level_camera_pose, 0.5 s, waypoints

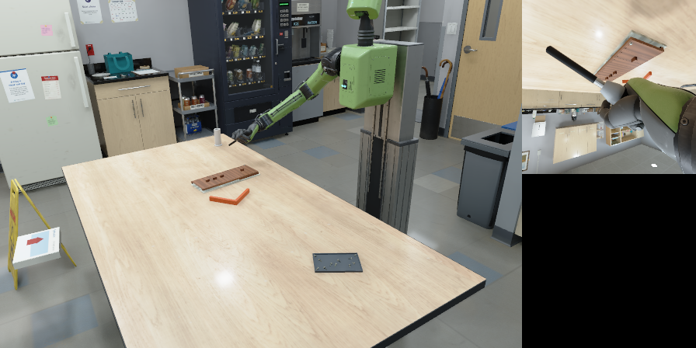R -166 591 1907, -82 -38 -43, 0 75 -67, 0, tips 35 63 103, 20 36 70, 5 36 69, -9 32 63. Base. Camera 778, -2 40 92, 100 4 0
R459648727418462457500575433000t500500500i500500500m500500500r500500500 B500500500

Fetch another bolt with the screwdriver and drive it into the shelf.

R460644719418462457500575434000t499502499i501508486m500510488r499511491 B500500589
